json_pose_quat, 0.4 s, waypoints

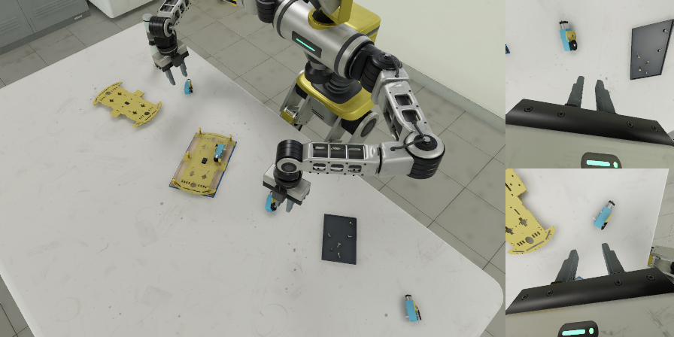R 348 -370 874, -10 4 -99, -99 -7 10, 44. L 434 268 895, 1 0 -100, -27 96 -1, 22. Base. Camera 858 651 1822, -38 -46 -80, -76 65 -1
{"right": {"position": [0.348, -0.370, 0.874], "rotation": [0.018, 0.728, -0.683, -0.050], "gripper": 0.044}, "left": {"position": [0.434, 0.268, 0.895], "rotation": [0.004, -0.139, 0.990, -0.002], "gripper": 0.022}, "base": [0.000, 0.000, 0.000]}

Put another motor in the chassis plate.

{"right": {"position": [0.317, -0.395, 0.864], "rotation": [0.022, 0.526, -0.848, -0.066], "gripper": 0.038}, "left": {"position": [0.429, 0.308, 0.900], "rotation": [0.001, -0.128, 0.992, 0.000]}}
